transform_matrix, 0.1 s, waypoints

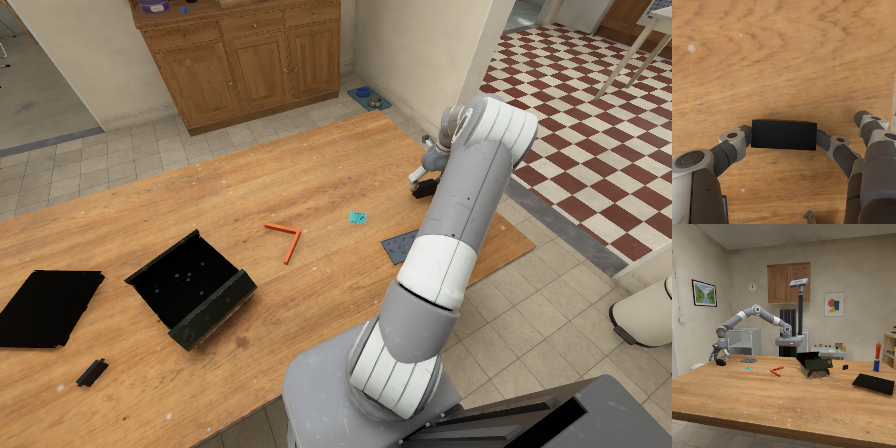R 552 -505 58, 14 -2 -99, -10 -100 0, 76, tips 0 -51 176, 30 96 176, 0 48 178, -30 97 175. Base. Camera 8 124 782, 56 -26 -79, -42 -91 0
matrix: 0.986 -0.096 0.136 0.552 -0.095 -0.995 -0.017 -0.505 0.137 0.004 -0.991 0.058; gripper: 0.076; thumb: 0.000 -0.051 0.176; index: 0.030 0.096 0.176; middle: 0.000 0.048 0.178; ring: -0.030 0.097 0.175
base: 0.000 0.000 0.000

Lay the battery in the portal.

matrix: 0.998 0.057 -0.017 0.554 0.056 -0.998 -0.007 -0.504 -0.017 0.006 -1.000 0.060; gripper: 0.061; thumb: 0.000 -0.038 0.175; index: 0.030 0.094 0.177; middle: 0.000 0.029 0.176; ring: -0.030 0.095 0.176
base: 0.001 0.000 0.001
